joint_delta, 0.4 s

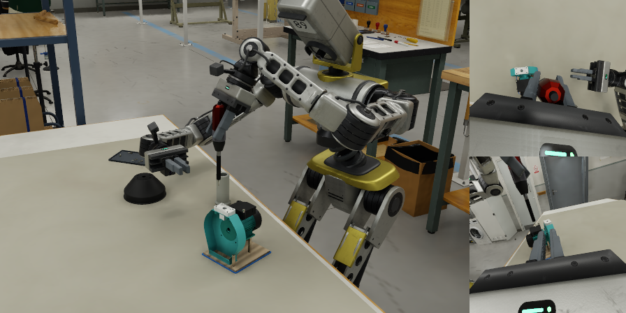R joints 40 36 -34 81 135 -59 101, 530 -97 173, 18 98 3, 98 -18 0, 10. L joints 96 16 -63 90 70 -102 53, 515 17 303, 48 -13 -87, -26 -97 0, 30. Torso joints 313. Base. Camera 1278 920 724, -62 -68 -38, -74 67 1

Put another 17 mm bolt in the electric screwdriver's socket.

R499509507496508483498500 L488598478618538516533470 T498 B500500500
